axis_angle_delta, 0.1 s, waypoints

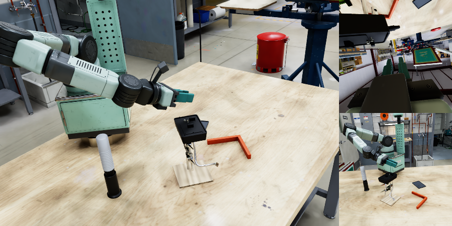R 251 348 266, -45 80 -39, -87 -49 0, 19. Camera 1174 269 727, -87 2 -49, 7 99 -9

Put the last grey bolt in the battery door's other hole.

position: -1.6 0.5 -0.2; rotation: -0.27 -0.16 0.95 13.2; gripper: 2.4
